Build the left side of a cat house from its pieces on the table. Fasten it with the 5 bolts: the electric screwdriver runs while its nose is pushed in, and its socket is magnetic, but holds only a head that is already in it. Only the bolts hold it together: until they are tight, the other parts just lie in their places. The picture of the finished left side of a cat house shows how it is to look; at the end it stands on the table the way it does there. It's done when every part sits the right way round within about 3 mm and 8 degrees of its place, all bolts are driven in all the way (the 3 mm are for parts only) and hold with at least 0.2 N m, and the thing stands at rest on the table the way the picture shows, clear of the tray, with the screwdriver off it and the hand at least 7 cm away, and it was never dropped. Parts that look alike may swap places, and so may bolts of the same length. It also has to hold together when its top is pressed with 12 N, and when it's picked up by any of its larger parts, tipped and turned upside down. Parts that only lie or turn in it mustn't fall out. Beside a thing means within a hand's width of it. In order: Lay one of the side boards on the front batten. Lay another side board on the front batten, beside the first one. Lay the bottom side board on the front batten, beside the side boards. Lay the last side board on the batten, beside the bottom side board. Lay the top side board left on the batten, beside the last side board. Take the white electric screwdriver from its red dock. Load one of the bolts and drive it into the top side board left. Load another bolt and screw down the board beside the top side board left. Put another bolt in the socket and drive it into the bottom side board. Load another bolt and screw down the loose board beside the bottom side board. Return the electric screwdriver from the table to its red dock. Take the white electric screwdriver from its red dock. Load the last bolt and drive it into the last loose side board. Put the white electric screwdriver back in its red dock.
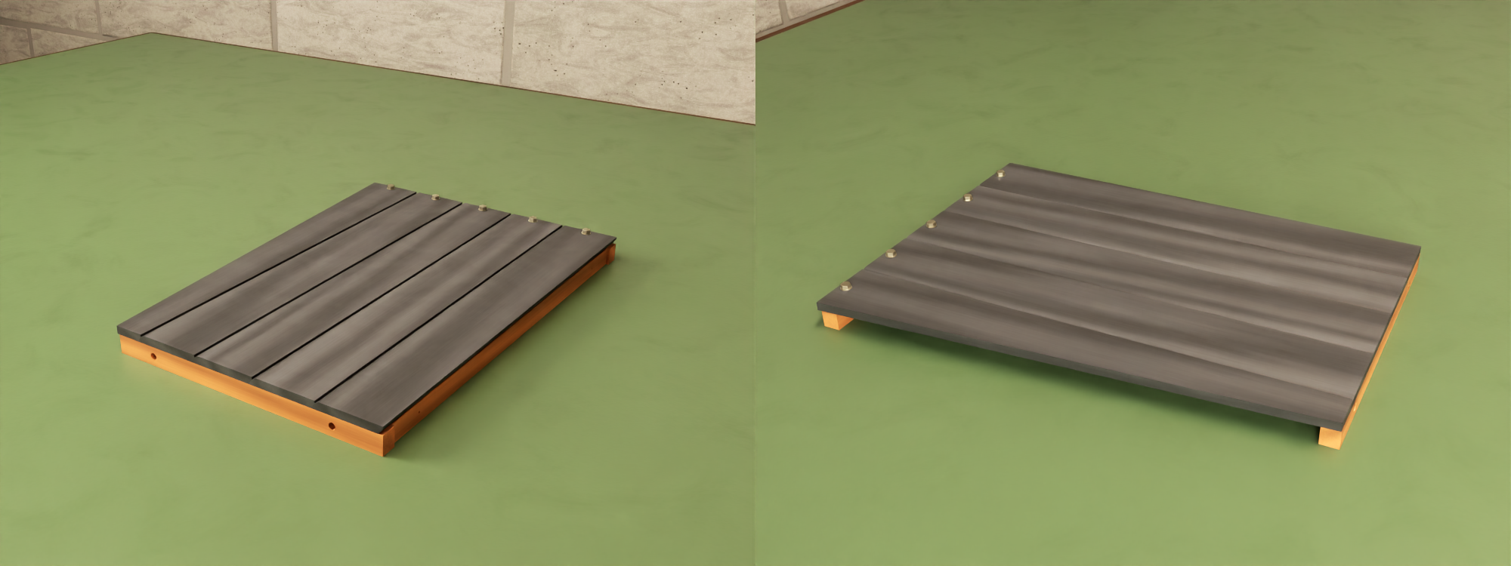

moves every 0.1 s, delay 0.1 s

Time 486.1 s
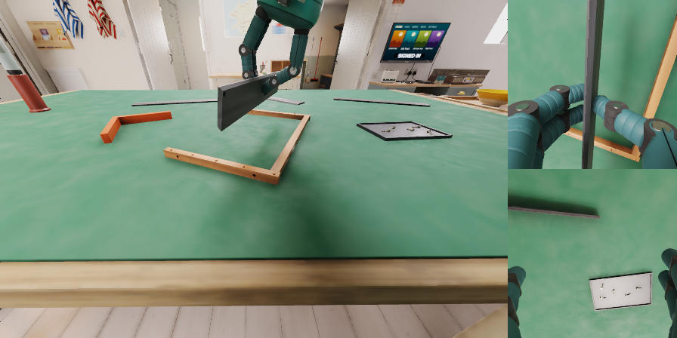C533 R598494304500600500400500500126t500425646i512574647m488574647e633437238 L508511333469594513588533465000t500507643i512490645m488490645e454448307

L520521500500504501500
L508523500t500488494
L502518501
L501511500
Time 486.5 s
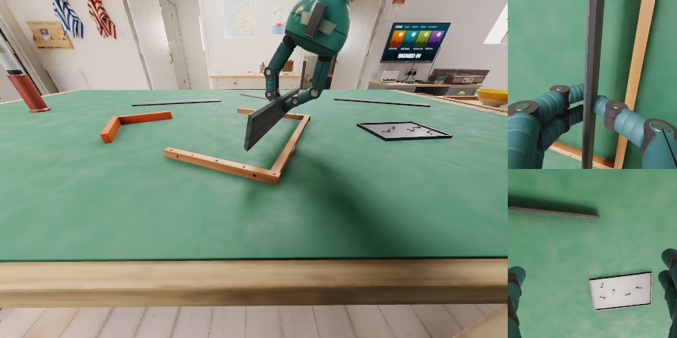C533 R598494304500600500400500500126t500425646i512574647m488574647e633437238 L513519333469594514586534462000t500507643i512490645m488490645e460454306

L501505500m500509497
L500501500
hold
hold
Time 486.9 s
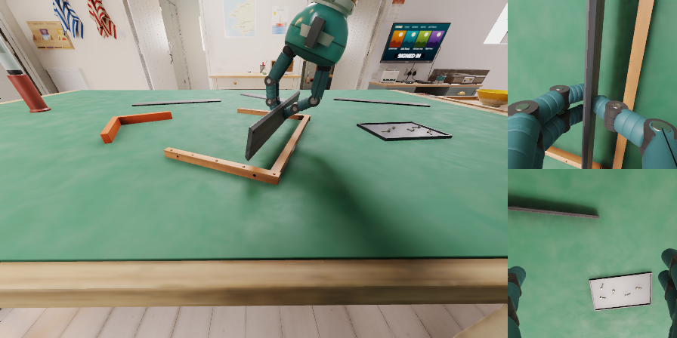C533 R598494304500600500400500500126t500425646i512574647m488574647e633437238 L513521333469594514586534462000t500507643i512490645m488490646e460454306

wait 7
Li500509497
hold
hold
hold
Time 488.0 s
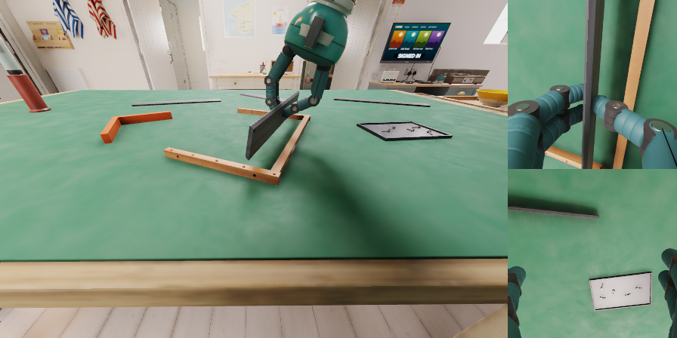C533 R599494304500600500400500500126t500425646i512574647m488574647e633437238 L513521333469594514586534462000t500507643i512490646m488490646e460454306

Lt500487493
hold
hold
hold
hold
hold
hold
hold
hold
hold
hold
hold
hold
hold
hold
hold
hold
hold
hold
hold
Li500510496
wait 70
L499502499501501501500
L497505499
L497507499501500501500
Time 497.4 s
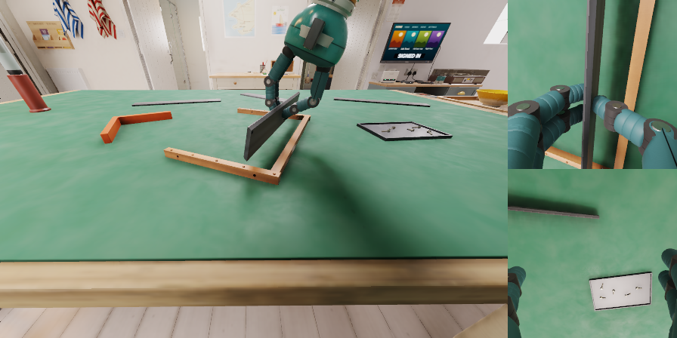C533 R599494304500600500400500500126t500425646i512574647m488574647e633437238 L513522333468594515585535462000t500507643i512490646m488490646e460455306

L498507499
hold
L501502500t500489494i500508497
L501500500498500494500t500495498i500504499m500504499
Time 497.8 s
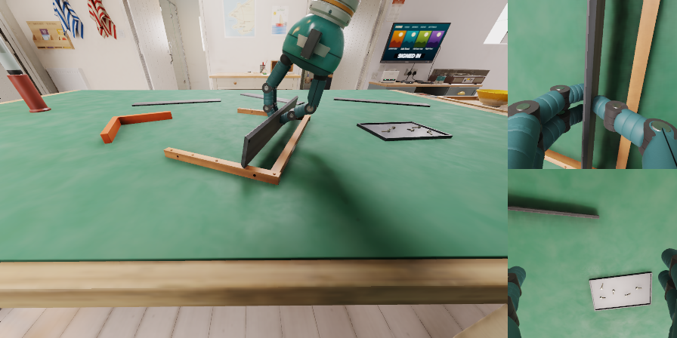C533 R599494304500600500400500500126t500425646i512574647m488574647e633437238 L513524333468593515585536462000t500507643i512490646m488490646e460456306

L500500500494500487500t500501500i500499500m500499500
L499501500491500483500t500502500i500498500m500498500
L499503500491500482500t500499500i500501500m500501500
L500504500492500482500t500500499i500500499m500499500
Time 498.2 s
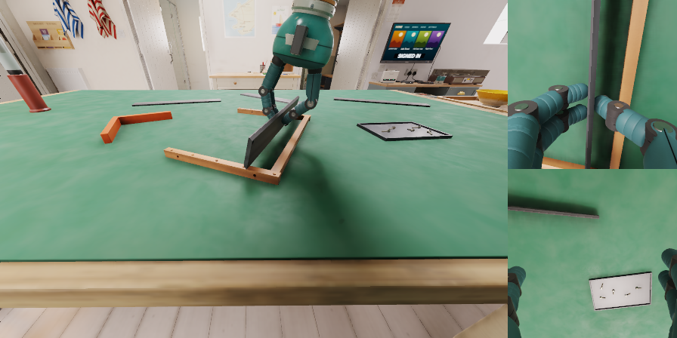C533 R599494304500600500400500500126t500425646i512574647m488574647e633437238 L513524332489599505591512460004t500509644i512488646m488488646e448458309

L500504500493500483500t500501500i500499500
L500504500493500484500t500511500i500490500m500490500
L500505501494500486500t500508501i500495501m500495500
L501505501495500489500t500514501i500489500m500488500
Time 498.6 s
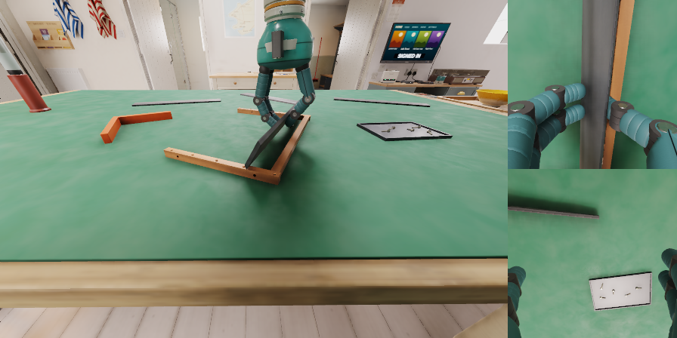C533 R599494304500600500400500500126t500425646i512574647m488574647e633437238 L514526332513599494591486460017t500517644i512482646m488482646e436464309

L502504501497500492500t500505501i500497500m500497500
L502504500498500495500t500508501i500493500m500493500
L502503499t500503500i500497500m500498500
L503502499501500502500t500506500i500493500m500494500
